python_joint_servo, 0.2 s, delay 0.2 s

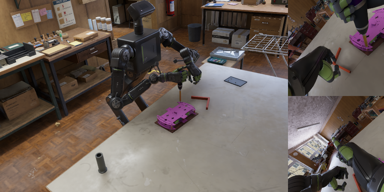R joints 8 30 -38 136 -7 -30 122, 401 10 1031, 26 97 5, 96 -26 7, 0, tips 67 95 80, 22 44 75, 5 42 74, -11 40 73, -28 42 74. L joints 40 34 -49 132 32 -96 46, 403 90 892, 0 0 -100, -94 34 0, 4, tips 17 -33 106, 18 -61 108, 6 -44 74, -10 -40 66, -22 -39 60. Torso joints 391. Base. Camera 1193 -1265 1759, -59 62 -52, 76 64 -9
right.servo_j([0.147, 0.519, -0.671, 2.374, -0.115, -0.530, 2.133])
right.gripper.move(0.000)
right.move_thumb(0.067, 0.095, 0.080)
right.move_index(0.022, 0.044, 0.075)
right.move_middle(0.005, 0.042, 0.074)
right.move_ring(-0.011, 0.040, 0.073)
right.move_little(-0.028, 0.042, 0.074)
left.servo_j([0.702, 0.599, -0.855, 2.302, 0.562, -1.667, 0.800])
left.gripper.move(0.004)
left.move_thumb(0.017, -0.033, 0.106)
left.move_index(0.018, -0.061, 0.108)
left.move_middle(0.006, -0.044, 0.074)
left.move_ring(-0.010, -0.040, 0.066)
left.move_little(-0.022, -0.039, 0.060)
torso.move(0.391)
base.move(0.000, 0.000, 0.000)

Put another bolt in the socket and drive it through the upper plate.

right.servo_j([0.148, 0.528, -0.676, 2.373, -0.124, -0.527, 2.144])
right.move_thumb(0.065, 0.096, 0.079)
right.move_index(0.022, 0.045, 0.072)
right.move_middle(0.006, 0.042, 0.070)
right.move_ring(-0.011, 0.041, 0.070)
right.move_little(-0.028, 0.042, 0.073)
left.move_thumb(0.017, -0.033, 0.107)
left.move_ring(-0.010, -0.040, 0.065)
left.move_little(-0.021, -0.039, 0.059)
